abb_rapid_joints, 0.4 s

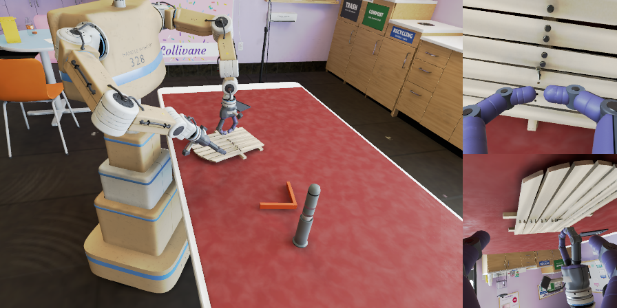R joints 70 40 -107 105 -14 -8 -10, 392 -59 106, 24 72 -65, -87 45 19, 110, tips 0 -64 146, 0 63 147. L joints 91 4 -128 79 -52 7 -135, 403 139 45, 0 0 -100, -53 -85 0, 7, tips 0 12 130, 0 -11 131. Torso joints 533. Base. Camera 693 -1058 758, -18 81 -56, 97 25 6
T_ROB_R: MoveAbsJ [70.2,39.6,-107.2,104.7,-14.3,-7.8,-9.5], vmax, fine, tool0;
T_ROB_R: g_MoveTo 109.9;
T_ROB_R: Set_thumb [0.0,-63.6,146.1];
T_ROB_R: Set_index [0.0,62.9,146.6];
T_ROB_L: MoveAbsJ [90.8,4.4,-128.4,79.2,-52.0,6.5,-135.0], vmax, fine, tool0;
T_ROB_L: g_MoveTo 6.9;
T_ROB_L: Set_thumb [0.0,12.1,129.9];
T_ROB_L: Set_index [0.0,-11.4,130.7];
Set_torso [533.3];
Set_base [0.0,0.0,0.0];

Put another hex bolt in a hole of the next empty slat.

T_ROB_R: Set_thumb [0.0,-64.0,145.9];
T_ROB_R: Set_index [0.0,62.6,146.5];
T_ROB_L: MoveAbsJ [89.2,3.3,-128.8,76.4,-51.5,6.9,-135.1], vmax, fine, tool0;
T_ROB_L: g_MoveTo 7.0;
T_ROB_L: Set_thumb [0.0,11.6,129.8];
T_ROB_L: Set_index [0.0,-11.0,130.6];
Set_base [-0.1,0.2,0.0];
